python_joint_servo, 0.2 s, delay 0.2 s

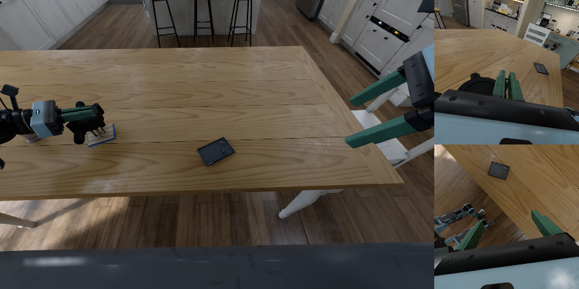R joints 119 71 -57 129 -71 89 2, 404 -251 1048, 22 37 -91, 87 -50 0, 102. L joints 62 60 -27 73 -41 63 -82, 596 395 896, 49 -85 -22, -86 -50 2, 8. Torso joints 361. Base. Head -1 54. Camera 203 -1 1252, 59 -1 -81, -2 -100 0
right.servo_j([2.069, 1.243, -1.002, 2.252, -1.233, 1.553, 0.032])
right.gripper.move(0.102)
left.servo_j([1.079, 1.046, -0.466, 1.274, -0.709, 1.096, -1.431])
left.gripper.move(0.008)
torso.move(0.361)
base.move(0.000, 0.000, 0.000)
head.move(-0.018, 0.943)

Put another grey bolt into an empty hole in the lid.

left.servo_j([1.066, 1.044, -0.460, 1.280, -0.705, 1.090, -1.444])
left.gripper.move(0.000)
